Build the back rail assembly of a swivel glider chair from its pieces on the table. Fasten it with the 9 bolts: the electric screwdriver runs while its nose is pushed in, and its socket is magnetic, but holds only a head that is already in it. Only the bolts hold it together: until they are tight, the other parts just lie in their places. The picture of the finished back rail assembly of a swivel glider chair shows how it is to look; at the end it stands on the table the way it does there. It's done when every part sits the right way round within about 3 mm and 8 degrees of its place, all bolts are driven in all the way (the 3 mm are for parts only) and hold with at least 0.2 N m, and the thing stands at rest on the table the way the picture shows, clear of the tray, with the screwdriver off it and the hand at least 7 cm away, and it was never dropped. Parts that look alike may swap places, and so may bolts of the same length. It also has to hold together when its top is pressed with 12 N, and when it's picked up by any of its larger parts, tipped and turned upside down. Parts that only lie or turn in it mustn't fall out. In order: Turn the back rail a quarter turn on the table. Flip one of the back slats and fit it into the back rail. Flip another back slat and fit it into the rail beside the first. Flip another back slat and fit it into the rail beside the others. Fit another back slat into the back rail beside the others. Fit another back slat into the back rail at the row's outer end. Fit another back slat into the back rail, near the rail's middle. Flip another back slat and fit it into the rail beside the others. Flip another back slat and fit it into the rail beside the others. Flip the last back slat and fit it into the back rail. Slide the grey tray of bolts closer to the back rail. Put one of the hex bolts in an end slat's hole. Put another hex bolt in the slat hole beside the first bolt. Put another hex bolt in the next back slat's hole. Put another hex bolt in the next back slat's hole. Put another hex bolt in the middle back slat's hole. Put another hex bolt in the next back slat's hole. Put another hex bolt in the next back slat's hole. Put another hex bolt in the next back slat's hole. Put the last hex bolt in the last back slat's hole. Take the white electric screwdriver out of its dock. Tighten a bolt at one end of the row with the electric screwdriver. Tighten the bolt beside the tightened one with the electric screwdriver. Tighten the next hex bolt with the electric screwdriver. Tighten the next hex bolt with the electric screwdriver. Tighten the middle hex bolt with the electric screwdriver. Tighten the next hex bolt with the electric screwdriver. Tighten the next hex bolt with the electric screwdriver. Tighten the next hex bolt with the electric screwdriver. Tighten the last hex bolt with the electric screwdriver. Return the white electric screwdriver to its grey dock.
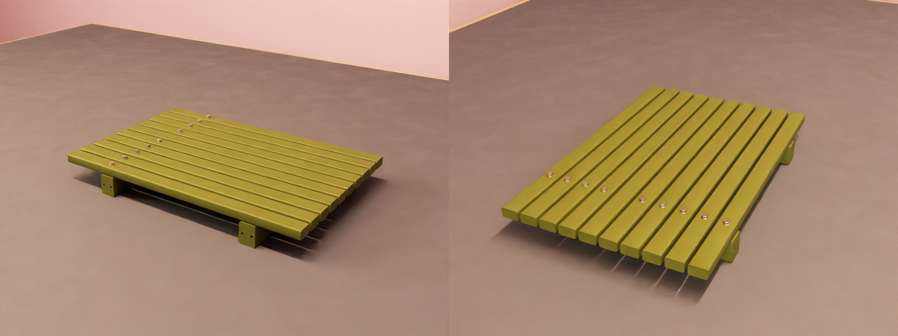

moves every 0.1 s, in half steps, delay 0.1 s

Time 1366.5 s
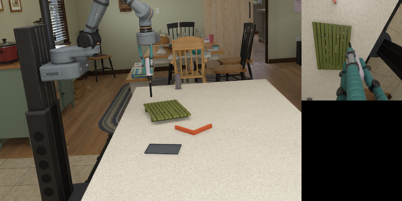C516 R492592707499600500450499414034e445486722

hold
hold
hold
hold
hold
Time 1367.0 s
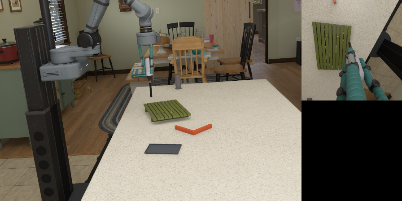C516 R492592707499600500450500414034e445486722

hold
R500500500
R500502500
R497508499
R496516495
R499532492500502500500
R500546489
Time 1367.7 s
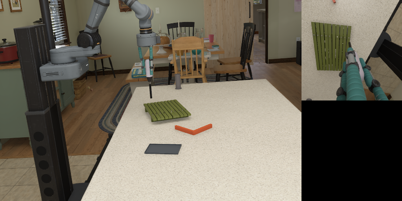C516 R492595707499600500450499414034e448487721

R501554491
R501552491
R500540496499500498500
R501526497
R500510500
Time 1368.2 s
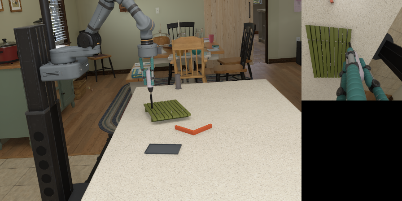C516 R492609705499600500449500414034e455492718

hold
R500498500
hold
hold
hold
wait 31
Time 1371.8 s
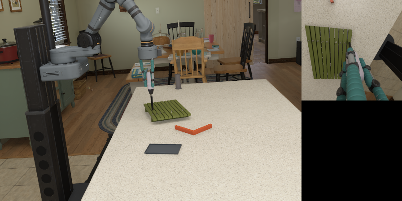C516 R492610704500600500449500414034e455492718

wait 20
R500500500
R500504500
R500508500
R501510502
R501506502
hold
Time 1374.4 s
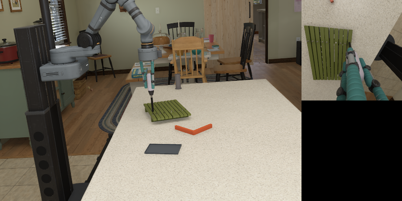C516 R492612705500600500449500414034e456493717

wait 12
R498500501
R498502505
R497502508
R496504506
R496504506
